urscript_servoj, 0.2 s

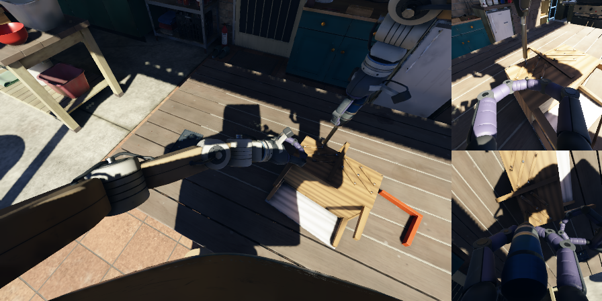R joints 118 26 -132 76 -70 30 16, 468 -331 286, -2 -2 -100, -50 86 -1, 23, tips 0 -21 145, 0 19 145. L joints 49 -10 -76 57 -14 -8 134, 432 -239 192, 32 -87 -38, -94 -34 0, 0, tips 0 7 130, 0 -6 131. Torso joints 573. Base. Head 0 55. Camera 91 -2 672, 57 0 -82, 0 -100 0
servoj([2.0585, 0.4569, -2.2959, 1.3283, -1.2130, 0.5263, 0.2769]) # right
rq_move(208) # right
set_thumb([0.000, -0.021, 0.145]) # right
set_index([0.000, 0.019, 0.145]) # right
servoj([0.8522, -0.1817, -1.3343, 0.9947, -0.2513, -0.1336, 2.3401]) # left
rq_move(255) # left
set_thumb([0.000, 0.007, 0.130]) # left
set_index([0.000, -0.006, 0.131]) # left
set_torso([0.573])
set_base([0.000, 0.000, 0.0000])
set_head([0.0004, 0.9591])

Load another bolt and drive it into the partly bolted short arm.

servoj([2.0577, 0.4595, -2.2966, 1.3293, -1.2124, 0.5244, 0.2756]) # right
rq_move(237) # right
set_thumb([0.000, 0.000, 0.136]) # right
set_index([0.000, -0.011, 0.130]) # right
set_thumb([0.000, 0.004, 0.128]) # left
set_index([0.000, -0.003, 0.129]) # left
set_base([0.000, 0.000, 0.0003])
